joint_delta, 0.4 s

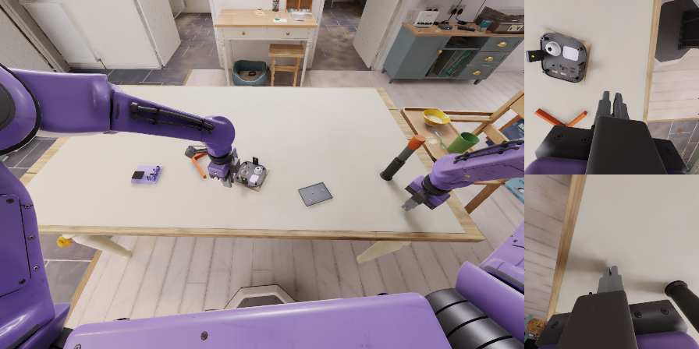R joints 140 40 -26 95 -7 -38 -140, 397 -557 31, 0 0 -100, 88 47 0, 2. L joints 137 4 31 101 -17 -55 -52, 481 76 137, 0 0 -100, -93 36 0, 9. Torso joints 705. Base. Camera 124 -6 652, 59 -5 -81, -8 -100 0

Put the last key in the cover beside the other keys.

R643439440538532388530498 L500500500500500500500501 B500500500
